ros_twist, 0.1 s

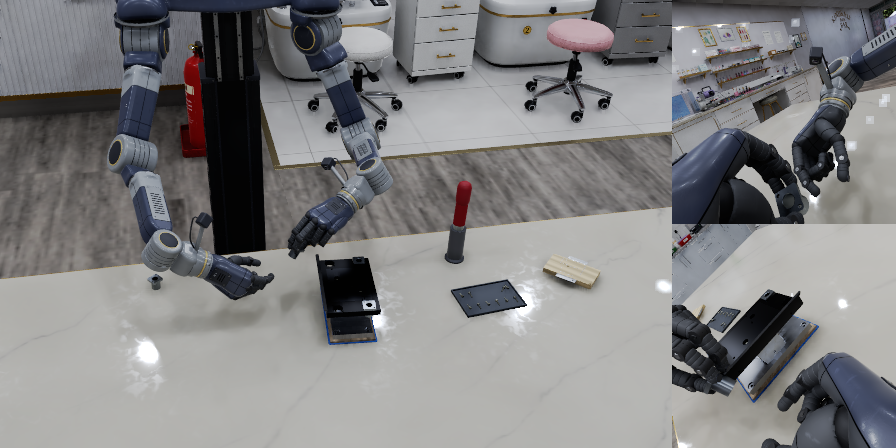R 565 3 92, -60 68 -42, 80 54 -28, 17, tips 16 25 124, 16 69 126, 6 44 74, -10 40 66, -22 39 59. L 550 87 138, 12 -58 -81, -68 55 -49, 22, tips 14 -28 124, 23 -64 125, 6 -65 125, -10 -43 56, -22 -42 51. Base. Camera 1909 -132 1149, -80 18 -57, 20 98 2

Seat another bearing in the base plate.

right_twist: {linear: {x: -0.065, y: -0.177, z: 0.039}, angular: {x: -0.37, y: -0.58, z: 0.09}}
right_gripper: {position: 0.017}
right_thumb: {thumb_x: 0.000, thumb_y: 0.000, thumb_z: 0.000}
right_index: {index_x: 0.000, index_y: 0.000, index_z: 0.000}
right_middle: {middle_x: 0.000, middle_y: 0.000, middle_z: 0.000}
right_ring: {ring_x: 0.000, ring_y: 0.000, ring_z: 0.000}
right_little: {little_x: 0.000, little_y: 0.000, little_z: 0.000}
left_twist: {linear: {x: 0.036, y: 0.102, z: 0.068}, angular: {x: 0.57, y: 0.33, z: 0.69}}
left_gripper: {position: 0.007}
left_thumb: {thumb_x: 0.000, thumb_y: 0.000, thumb_z: 0.000}
left_index: {index_x: 0.000, index_y: 0.000, index_z: 0.000}
left_middle: {middle_x: 0.000, middle_y: 0.000, middle_z: 0.000}
left_ring: {ring_x: 0.000, ring_y: 0.000, ring_z: 0.000}
left_little: {little_x: 0.000, little_y: 0.000, little_z: 0.000}
cmd_vel: {linear: {x: 0.000, y: 0.000}, angular: {z: 0.00}}
